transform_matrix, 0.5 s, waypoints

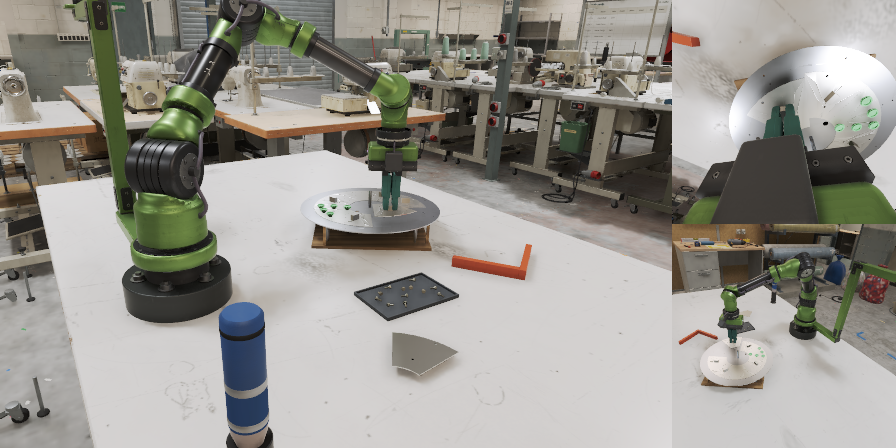R 438 1 89, 1 0 -100, -83 56 0, 7. Camera -172 -743 401, 51 79 -35, 84 -54 1
matrix: -0.564 -0.826 0.006 0.438 -0.826 0.564 0.003 0.001 -0.006 -0.004 -1.000 0.089; gripper: 0.007

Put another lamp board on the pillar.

matrix: -0.564 -0.826 0.004 0.437 -0.826 0.564 0.004 0.000 -0.006 -0.001 -1.000 0.069; gripper: 0.000
